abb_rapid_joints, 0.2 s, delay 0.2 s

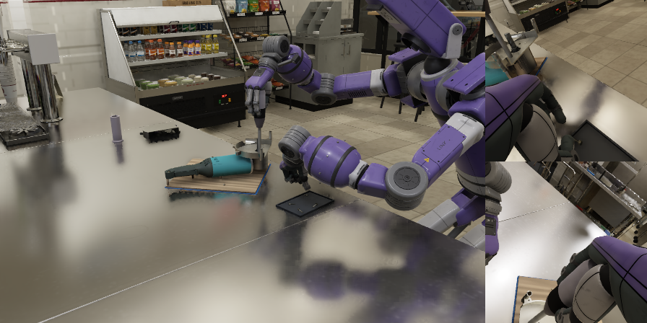R joints 103 40 -36 91 76 -89 -5, 598 -174 228, 2 5 -100, 72 69 4, 29, tips 9 24 124, 24 66 125, 6 69 125, -10 43 55. L joints 85 23 -47 85 85 -85 -27, 498 9 34, -30 -6 -95, -19 98 0, 10, tips 18 -30 106, 18 -65 108, 6 -44 74, -10 -40 66. Torso joints 309. Base. Camera 804 1216 572, -10 -93 -34, -99 11 -2
T_ROB_R: MoveAbsJ [102.9,40.1,-36.1,91.2,76.0,-89.4,-5.1], vmax, fine, tool0;
T_ROB_R: g_MoveTo 28.8;
T_ROB_R: Set_thumb [9.2,23.7,123.8];
T_ROB_R: Set_index [24.1,65.9,125.2];
T_ROB_R: Set_middle [6.2,69.0,125.2];
T_ROB_R: Set_ring [-10.1,43.3,55.4];
T_ROB_L: MoveAbsJ [85.3,23.4,-47.5,85.3,85.0,-84.6,-27.3], vmax, fine, tool0;
T_ROB_L: g_MoveTo 9.7;
T_ROB_L: Set_thumb [17.6,-29.6,106.4];
T_ROB_L: Set_index [17.8,-64.7,107.7];
T_ROB_L: Set_middle [6.5,-43.8,74.1];
T_ROB_L: Set_ring [-9.9,-40.3,65.8];
Set_torso [308.8];
Set_base [0.0,0.0,0.0];

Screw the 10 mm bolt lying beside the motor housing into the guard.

T_ROB_R: MoveAbsJ [103.1,40.0,-36.0,91.0,76.0,-89.6,-5.1], vmax, fine, tool0;
T_ROB_R: g_MoveTo 14.0;
T_ROB_R: Set_thumb [20.2,52.7,114.8];
T_ROB_R: Set_index [21.1,50.7,120.3];
T_ROB_R: Set_middle [6.4,53.6,119.9];
T_ROB_R: Set_ring [-10.0,43.2,55.3];
T_ROB_L: g_MoveTo 9.6;
T_ROB_L: Set_thumb [17.6,-29.8,106.4];
T_ROB_L: Set_index [17.8,-64.3,107.7];
T_ROB_L: Set_middle [6.5,-43.8,74.2];
T_ROB_L: Set_ring [-9.9,-40.2,65.4];
